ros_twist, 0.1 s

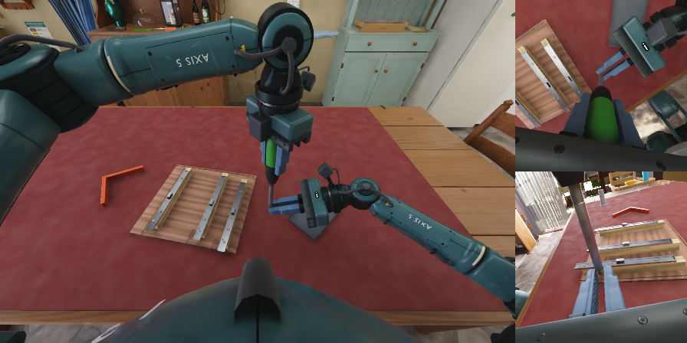R 400 -41 111, 1 96 -27, 100 0 1, 10. L 399 -31 264, 0 0 -100, -80 -60 0, 30. Base. Head 0 45. Camera 111 0 527, 71 0 -71, 0 -100 0

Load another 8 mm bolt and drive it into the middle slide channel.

right_twist: {linear: {x: -0.004, y: -0.010, z: 0.005}, angular: {x: 0.00, y: 0.00, z: 0.00}}
right_gripper: {position: 0.010}
left_twist: {linear: {x: 0.000, y: 0.000, z: 0.000}, angular: {x: 0.00, y: 0.00, z: 0.00}}
left_gripper: {position: 0.000}
cmd_vel: {linear: {x: 0.000, y: 0.000}, angular: {z: 0.00}}
head: {pan: 0.00, tilt: 0.00}
